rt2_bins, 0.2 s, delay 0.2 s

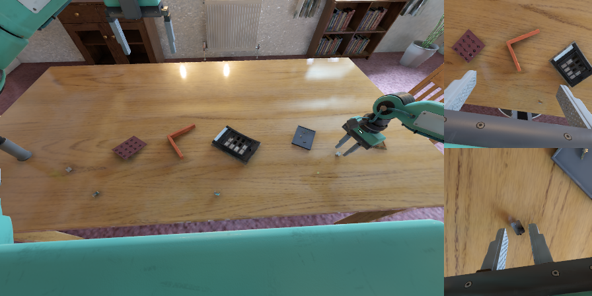R 480 -491 39, -4 15 -99, 94 34 1, 29. L 613 160 363, 0 0 -100, 0 -100 0, 110. Base. Head -3 54. Camera 128 -6 573, 58 -3 -81, -5 -100 0

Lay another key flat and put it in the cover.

0 128 128 127 122 125 143 194 128 128 128 128 128 128 0 128 128 128 128 128
